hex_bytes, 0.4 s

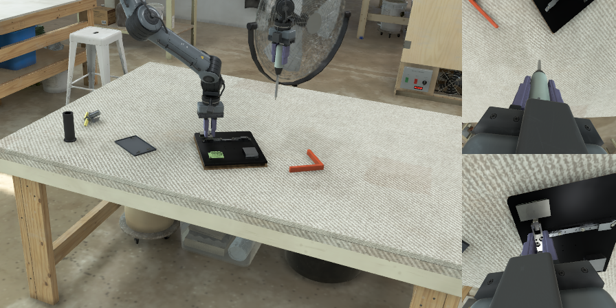R -35 845 1846, 0 100 0, 98 0 19, 17. L 225 591 2017, 1 100 1, -80 0 60, 35. Base. Camera 1663, 3 45 89, 100 -6 0

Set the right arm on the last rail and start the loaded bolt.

7F980C82A800800800FF2800800800800800800FED800800800
